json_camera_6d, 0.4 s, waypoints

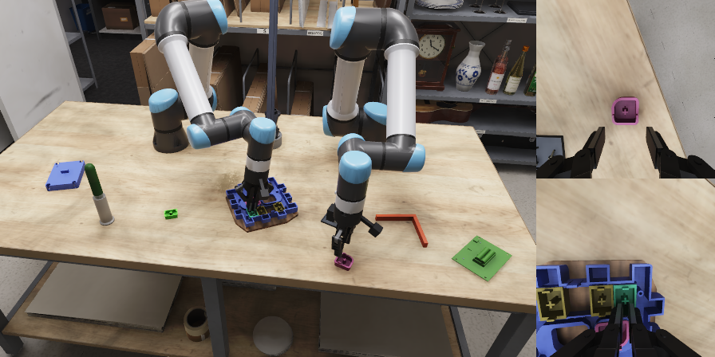R -52 82 1312, -14 81 57, -94 8 -34, 7. L 213 187 1142, 0 79 61, -52 52 -68, 54. Camera 917, 0 -80 -60
{"right": {"position": [-0.052, 0.082, 1.312], "rotation": [0.320, 0.577, -0.751, -0.937, 0.078, -0.339], "gripper": 0.007}, "left": {"position": [0.213, 0.187, 1.142], "rotation": [0.855, 0.315, -0.413, -0.519, 0.521, -0.678], "gripper": 0.054}}

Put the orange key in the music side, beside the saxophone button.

{"right": {"position": [-0.053, 0.086, 1.316], "rotation": [0.322, 0.574, -0.753, -0.937, 0.077, -0.341], "gripper": 0.000}, "left": {"position": [0.213, 0.187, 1.142], "rotation": [0.855, 0.314, -0.412, -0.519, 0.522, -0.678], "gripper": 0.054}}
